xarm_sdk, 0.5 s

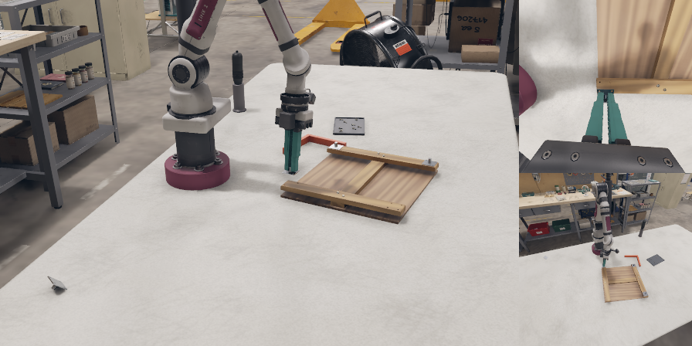R 269 -46 839, -3 -13 -99, 96 -29 1, 7. Camera 624 -1317 1419, -30 86 -41, 95 31 -4
arm.set_servo_cartesian([268.8, -46.3, 839.1, 179.6, 7.9, 73.0])
arm.set_gripper_position(70)

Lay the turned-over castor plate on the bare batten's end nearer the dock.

arm.set_servo_cartesian([269.8, -45.4, 831.8, 179.7, 7.9, 72.6])
arm.set_gripper_position(1)
